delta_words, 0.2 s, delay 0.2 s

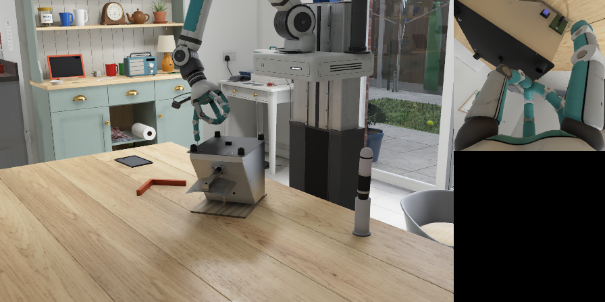R -32 336 1697, 43 80 -42, 74 -5 67, 1, tips 0 -8 133, 96 -31 142, 6 7 132, -6 6 133, -95 -31 142. Base. Camera 571, -1 24 97, 100 2 0

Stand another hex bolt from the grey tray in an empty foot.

R left 1 down 3 near 1 tipnear 9 cw 6 tipright 18 close 1t499504497i500500500m500498500r502499498l500500500 B500500500
